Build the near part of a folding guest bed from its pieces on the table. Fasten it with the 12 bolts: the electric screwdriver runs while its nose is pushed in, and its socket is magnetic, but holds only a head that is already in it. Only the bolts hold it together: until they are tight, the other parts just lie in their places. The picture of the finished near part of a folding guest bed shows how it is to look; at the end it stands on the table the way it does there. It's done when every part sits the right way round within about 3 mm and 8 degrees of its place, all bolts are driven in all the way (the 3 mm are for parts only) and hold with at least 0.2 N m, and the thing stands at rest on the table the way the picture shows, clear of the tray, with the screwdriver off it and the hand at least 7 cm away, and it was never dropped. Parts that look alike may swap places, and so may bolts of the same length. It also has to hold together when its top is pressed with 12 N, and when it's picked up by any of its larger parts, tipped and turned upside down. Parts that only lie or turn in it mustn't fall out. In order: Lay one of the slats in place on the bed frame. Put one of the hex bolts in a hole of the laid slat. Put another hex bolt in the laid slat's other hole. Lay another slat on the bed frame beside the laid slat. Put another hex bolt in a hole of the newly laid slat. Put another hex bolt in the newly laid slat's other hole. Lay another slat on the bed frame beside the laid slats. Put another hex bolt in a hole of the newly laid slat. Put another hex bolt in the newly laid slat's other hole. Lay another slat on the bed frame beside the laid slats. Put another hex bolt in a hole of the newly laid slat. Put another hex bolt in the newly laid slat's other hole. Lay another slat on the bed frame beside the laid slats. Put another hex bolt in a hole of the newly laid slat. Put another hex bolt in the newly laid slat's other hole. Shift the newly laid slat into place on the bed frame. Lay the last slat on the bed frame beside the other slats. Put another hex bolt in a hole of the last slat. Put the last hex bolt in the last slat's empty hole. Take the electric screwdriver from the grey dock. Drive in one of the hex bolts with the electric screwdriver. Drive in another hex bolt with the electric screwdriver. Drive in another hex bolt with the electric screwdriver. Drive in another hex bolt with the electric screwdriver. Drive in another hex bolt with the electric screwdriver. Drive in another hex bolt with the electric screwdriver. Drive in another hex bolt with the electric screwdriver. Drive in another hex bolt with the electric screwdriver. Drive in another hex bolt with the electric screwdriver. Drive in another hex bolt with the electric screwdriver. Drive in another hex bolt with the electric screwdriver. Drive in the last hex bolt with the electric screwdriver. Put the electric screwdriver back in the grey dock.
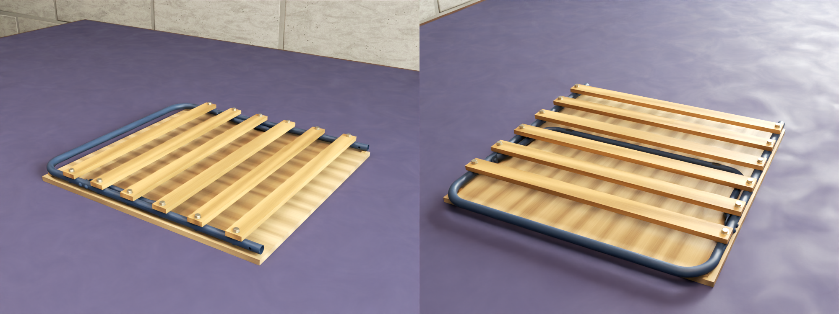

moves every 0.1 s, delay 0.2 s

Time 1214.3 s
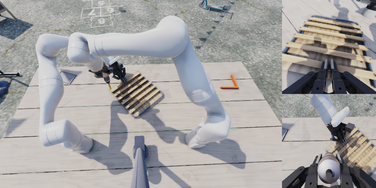C558 R444650376497590544600500506037e520556329 L468696397555566450438493422006e386604380

hold
R500498500
hold
hold
hold
hold
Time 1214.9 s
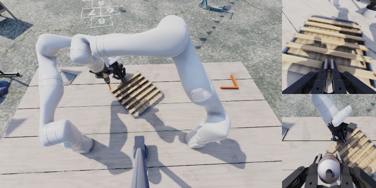C558 R444651376496590544600501506037e521556329 L468696397555566450438493422006e386604380

hold
hold
hold
hold
hold
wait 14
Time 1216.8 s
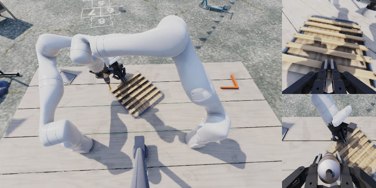C558 R444651376496590544600501506037e521556329 L468696397555566450438493422006e386604380

hold
hold
hold
hold
hold
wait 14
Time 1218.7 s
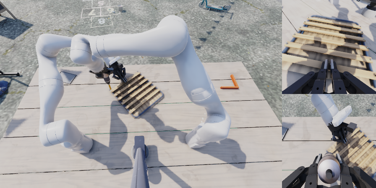C558 R444651376496590544600501506037e521556329 L468696397555566450438493422006e386604380

hold
hold
hold
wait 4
R500500499
R499504498
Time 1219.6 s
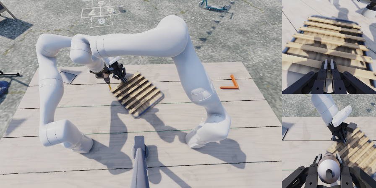C558 R444651376496590544600501506037e521556329 L468696397555566450438493422006e386604380

R499507497
R500508497
R501506499
R501504501
R500503502
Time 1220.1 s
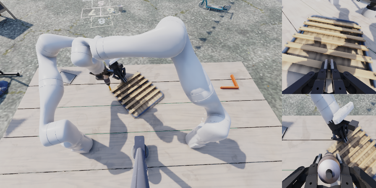C558 R444654375496589544600501506037e520557329 L468696397555566450438493422006e386604380

R500502502
R500501501
R500500501
R499500501
R499501501
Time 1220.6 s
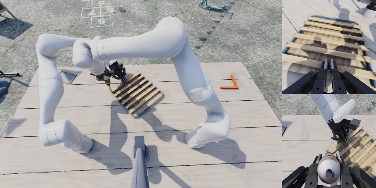C558 R444656375496590544600501506037e520557330 L468696397555566450438493422006e386604380

R499501501
R499503501
R500504500
R501505499
hold
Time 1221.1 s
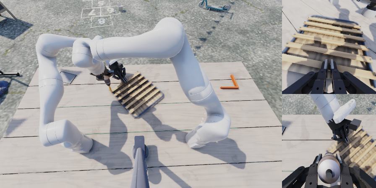C558 R444656376497590544600501506037e519558330 L468696397555566450438493422006e386604380

hold
R501502500
R501499499
R500497499
R500497499
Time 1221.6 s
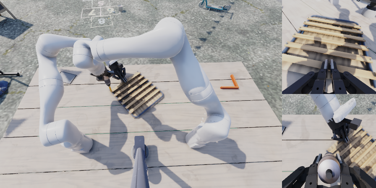C558 R444656375496590544600501506037e519557330 L468696397555566450438493422006e386604380

L499505500
R501497499 L500503499
L500502499
R501497501 L500500499
R500498502 L501499499
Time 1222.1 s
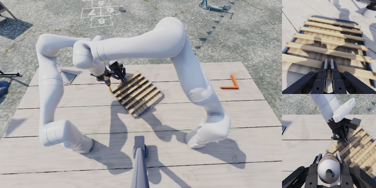C558 R444656375496589545600501507037e520557329 L468696397555567450438493422007e386604380

R499499501 L501499499
R498500500
R498501497
R499500496
R502500497
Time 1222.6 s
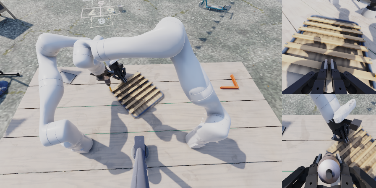C558 R444656375496590544600501506037e519558330 L468696396555567450438492422007e386603380

R503500500
R503500502
R501500503
R498500503
R496500501
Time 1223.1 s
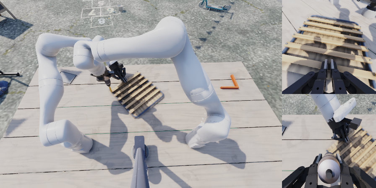C558 R445656375496590544600501507037e520557330 L468696396555567450438492422007e386603380

R497500497
R499500496
R502500497
R504500499
R502500501
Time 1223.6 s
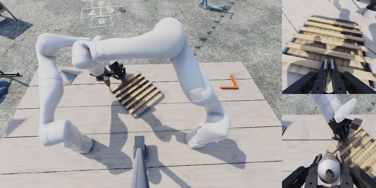C558 R444656375496589545600501507037e519557329 L468696396555567450438492422007e386603380

R500500502
hold
hold
hold
hold
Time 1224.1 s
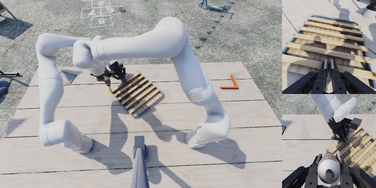C558 R444656375496590544600501506037e520557330 L468696396555567450438492422007e386603380

hold
hold
hold
hold
hold
